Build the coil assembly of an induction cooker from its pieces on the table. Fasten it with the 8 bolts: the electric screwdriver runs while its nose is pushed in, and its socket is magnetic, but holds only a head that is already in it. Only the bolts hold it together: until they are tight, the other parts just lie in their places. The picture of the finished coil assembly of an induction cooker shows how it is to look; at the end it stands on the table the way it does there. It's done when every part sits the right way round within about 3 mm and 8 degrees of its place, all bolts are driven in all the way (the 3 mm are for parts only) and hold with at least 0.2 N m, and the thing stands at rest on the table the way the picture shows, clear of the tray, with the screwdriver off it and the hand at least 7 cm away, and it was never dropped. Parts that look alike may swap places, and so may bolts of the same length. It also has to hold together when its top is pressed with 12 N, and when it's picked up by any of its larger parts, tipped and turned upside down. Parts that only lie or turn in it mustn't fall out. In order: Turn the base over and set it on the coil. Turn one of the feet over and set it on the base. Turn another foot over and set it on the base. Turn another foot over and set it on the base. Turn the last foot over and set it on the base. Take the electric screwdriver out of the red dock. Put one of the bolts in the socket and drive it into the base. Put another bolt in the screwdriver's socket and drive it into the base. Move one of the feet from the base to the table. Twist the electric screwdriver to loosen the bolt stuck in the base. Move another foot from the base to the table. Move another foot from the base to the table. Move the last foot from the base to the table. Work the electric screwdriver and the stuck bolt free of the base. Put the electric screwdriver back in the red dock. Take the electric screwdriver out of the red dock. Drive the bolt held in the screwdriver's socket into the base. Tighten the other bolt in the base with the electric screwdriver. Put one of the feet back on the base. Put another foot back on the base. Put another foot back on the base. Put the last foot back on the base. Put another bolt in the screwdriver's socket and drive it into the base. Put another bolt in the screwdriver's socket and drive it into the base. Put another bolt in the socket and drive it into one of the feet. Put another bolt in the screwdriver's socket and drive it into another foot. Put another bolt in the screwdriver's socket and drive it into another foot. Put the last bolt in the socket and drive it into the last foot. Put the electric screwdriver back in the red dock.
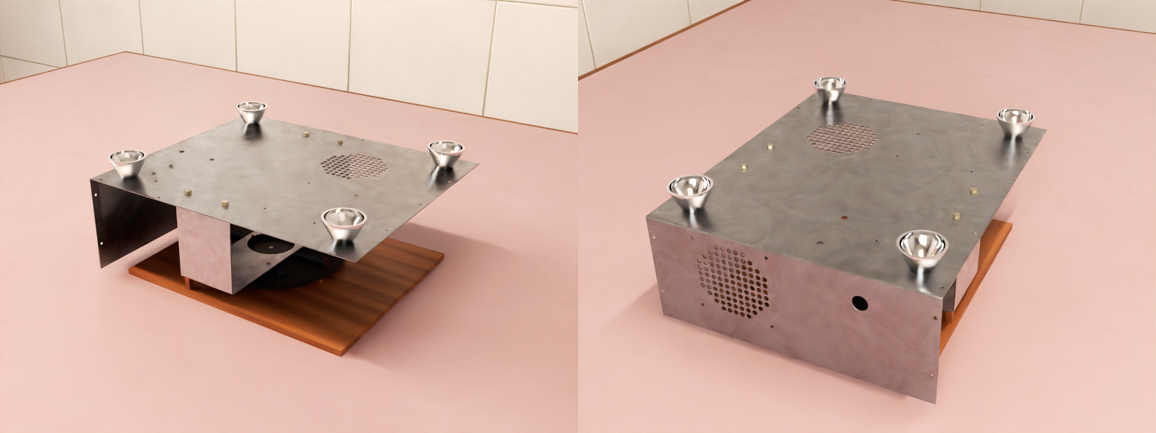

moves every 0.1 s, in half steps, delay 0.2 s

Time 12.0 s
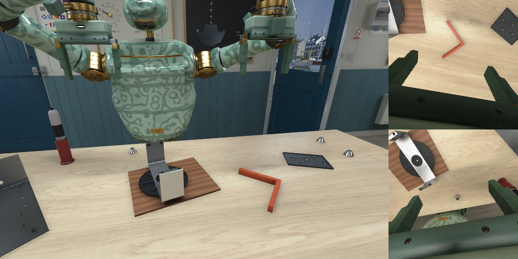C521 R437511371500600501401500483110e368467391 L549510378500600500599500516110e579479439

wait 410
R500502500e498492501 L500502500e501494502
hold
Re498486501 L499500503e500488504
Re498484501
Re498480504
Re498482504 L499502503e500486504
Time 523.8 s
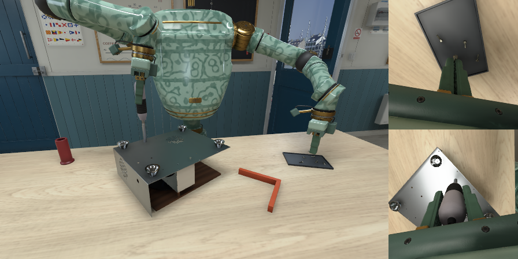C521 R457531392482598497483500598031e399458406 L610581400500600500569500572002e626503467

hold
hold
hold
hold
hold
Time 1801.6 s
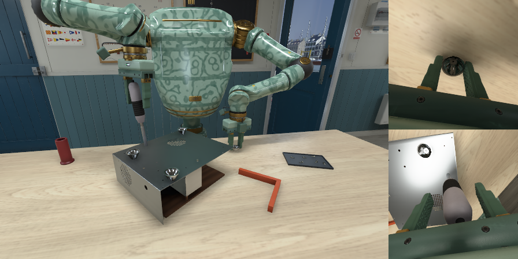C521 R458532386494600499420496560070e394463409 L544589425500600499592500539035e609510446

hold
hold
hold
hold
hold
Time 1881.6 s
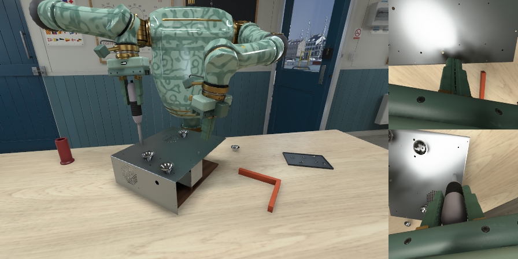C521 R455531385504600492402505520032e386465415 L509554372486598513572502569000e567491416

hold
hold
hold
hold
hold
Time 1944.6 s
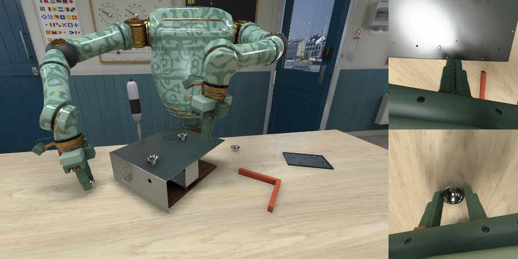C521 R420589364512599504462501592044e388494417 L509555372486598513572501569000e567491416

R500498500
L501498502500500500540
R498488501 L508496505500500500540
R498476501 L520494509500500500540
R498462501 L543486521500500500514
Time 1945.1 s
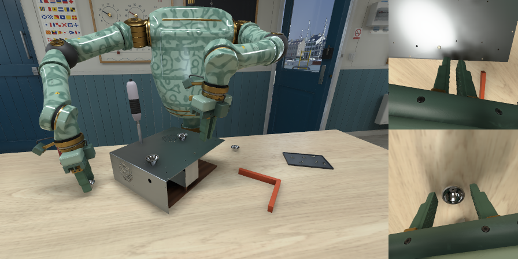C521 R420587364512599504462501592054e388494418 L510554373486598513572501569045e568491416

R501452502 L564480534
R501440502 L576476538
R501436502 L576474538
R501448502 L561478531
R501466502 L540484520
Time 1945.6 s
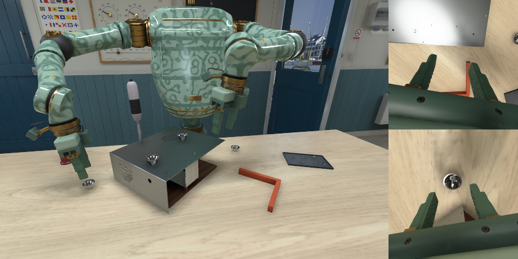C521 R420573364512599504462501592054e383486420 L528548381485598512572502569054e588488421

R501482502 L521490511
L506496506
hold
hold
hold
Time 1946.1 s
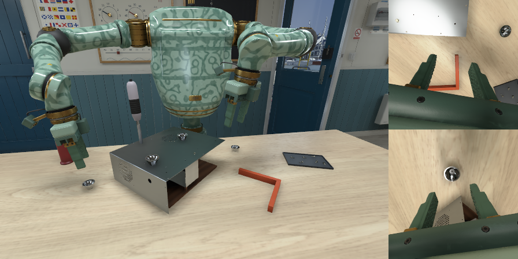C521 R420569365512599504462501592054e382484420 L532547383486598513572502569054e594487424

hold
hold
hold
hold
hold
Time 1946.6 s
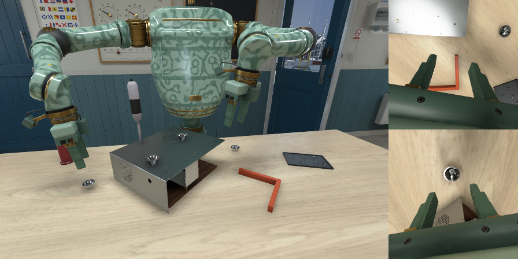C521 R420569365512599504462501592054e382484420 L532547383486598513572501569054e594487424

hold
hold
hold
hold
hold
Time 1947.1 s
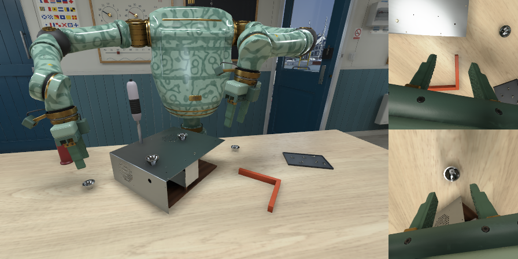C521 R420569365512599504462501592054e382484420 L532547383486598513572501569054e594487424

hold
hold
hold
hold
hold
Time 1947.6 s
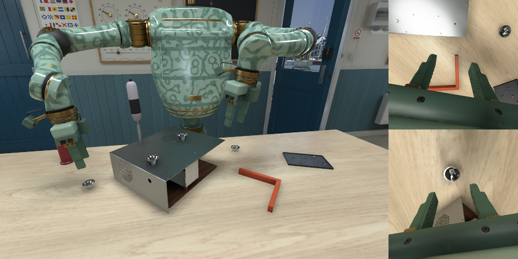C521 R420569365512599504462501592054e382484420 L532547383486598513572501569054e594487424

hold
hold
hold
hold
hold
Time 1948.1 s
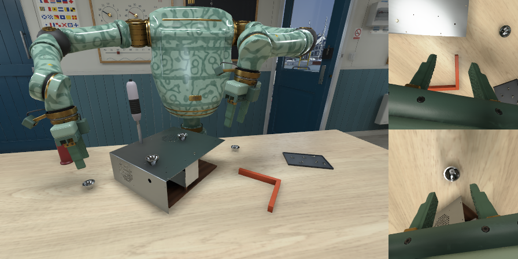C521 R420569365512599504462501592054e382484420 L532547383486598513572501569054e594487424

hold
hold
hold
hold
hold
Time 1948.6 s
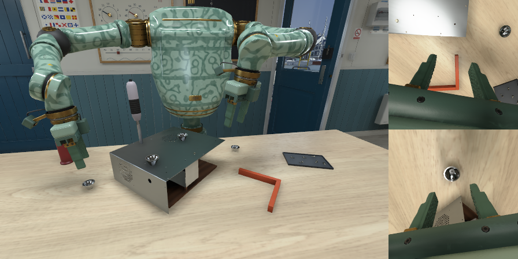C521 R420569365512599504462501592054e382484420 L532547383486598513572501569054e594487424

hold
hold
hold
hold
hold
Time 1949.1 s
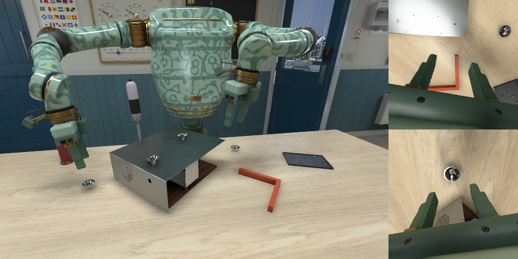C521 R420569365512599504462501592054e382484420 L532547383486598513572501569054e594487424

hold
hold
hold
hold
hold
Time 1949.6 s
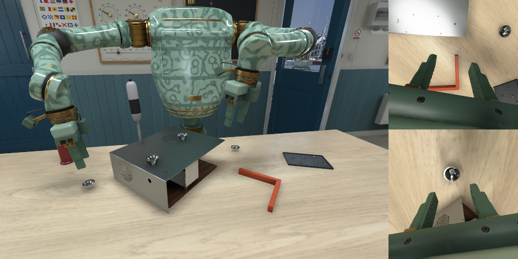C521 R420569365512599504462501592054e382484420 L532547383486598513572501569054e594487424

hold
hold
hold
hold
hold
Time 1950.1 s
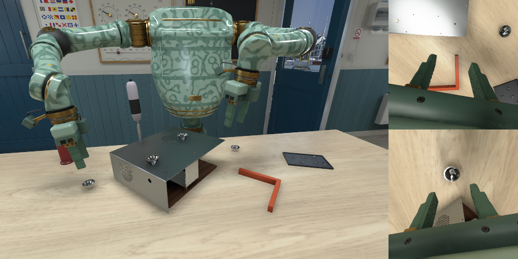C521 R420569365512599504462501592054e382484420 L532547383486598513572501569054e594487424

hold
hold
hold
hold
hold
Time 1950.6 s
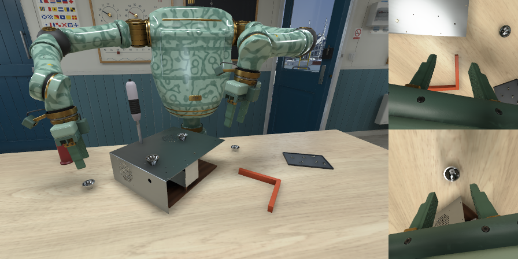C521 R420569365512599504462501592054e382484420 L532547383486598513572501569054e594487424

hold
hold
hold
hold
hold
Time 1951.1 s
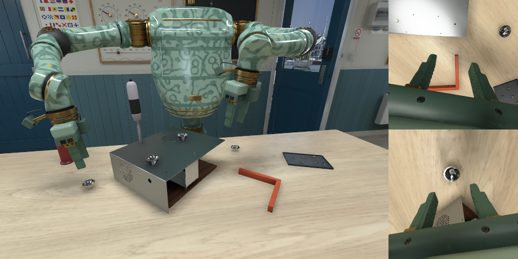C521 R420569365512599504462501592054e382484420 L532547383486598513572501569054e594487424

hold
hold
hold
hold
hold
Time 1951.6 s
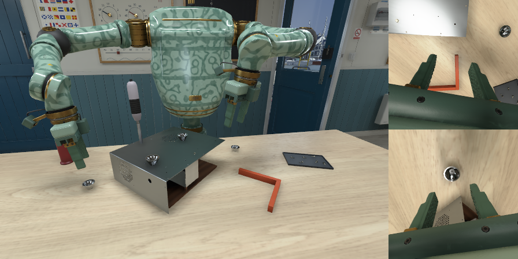C521 R420569365512599504462501592054e382484420 L532547383486598513572501569054e594487424

hold
hold
hold
hold
hold
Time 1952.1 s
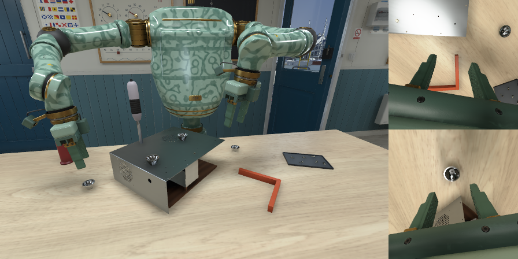C521 R420569365512599504462501592054e382484420 L532547383486598513572501569054e594487424

hold
hold
hold
hold
hold
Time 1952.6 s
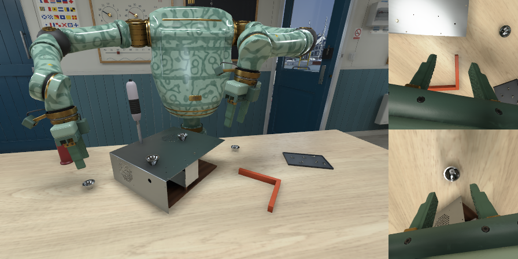C521 R420569365512599504462501592054e382484420 L532547383486598513572501569054e594487424

hold
hold
hold
hold
hold
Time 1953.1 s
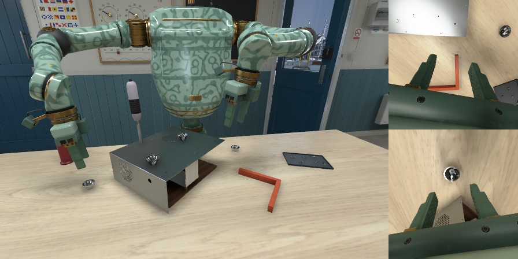C521 R420569365512599504462501592054e382484420 L532547383486598513572501569054e594487424

hold
hold
hold
hold
hold
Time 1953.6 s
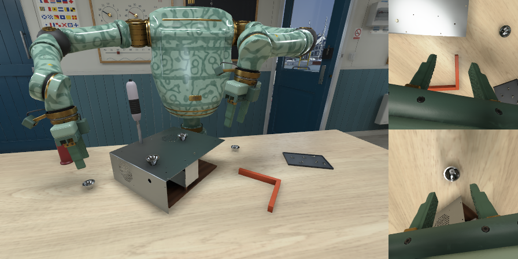C521 R420569365512599504462501592054e382484420 L532547383486598513572501569054e594487424

hold
hold
hold
hold
hold
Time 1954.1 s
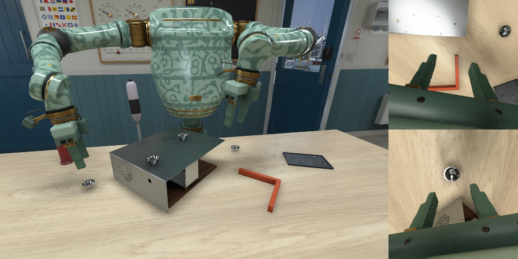C521 R420569365512599504462501592054e382484420 L532547383486598513572501569054e594487424

hold
hold
hold
hold
hold
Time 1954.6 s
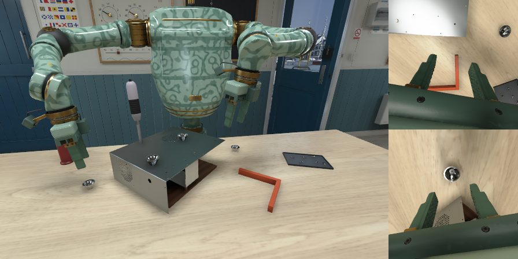C521 R420569365512599504462501592054e382484420 L532547383486598513572501569054e594487424

hold
hold
hold
hold
hold
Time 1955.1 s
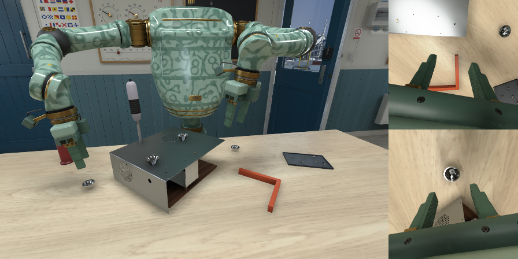C521 R420569365512599504462501592054e382484420 L532547383486598513572501569054e594487424

hold
hold
hold
hold
hold
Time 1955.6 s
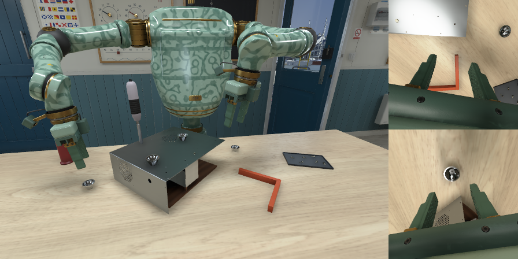C521 R420569365512599504462501592054e382484420 L532547383486598513572501569054e594487424

hold
hold
hold
hold
hold
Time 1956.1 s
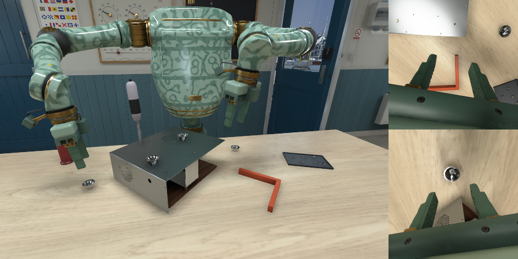C521 R420569365512599504462501592054e382484420 L532547383486598513572501569054e594487424

hold
hold
hold
hold
hold
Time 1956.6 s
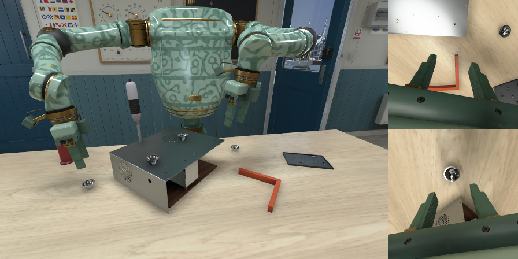C521 R420569365512599504462501592054e382484420 L532547383486598513572501569054e594487424

hold
hold
hold
hold
hold
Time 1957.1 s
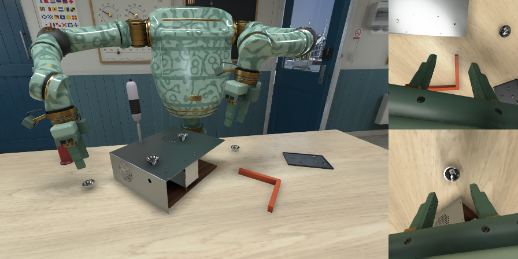C521 R420569365512599504462501592054e382484420 L532547383486598513572501569054e594487424

hold
hold
hold
hold
hold
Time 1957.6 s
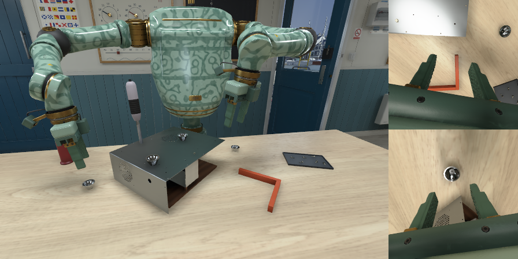C521 R420569365512599504462501592054e382484420 L532547383486598513572501569054e594487424

hold
hold
hold
hold
hold
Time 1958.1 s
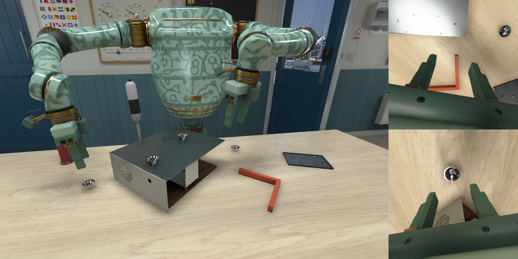C521 R420569365512599504462501592054e382484420 L532547383486598513572501569054e594487424

hold
hold
hold
hold
hold
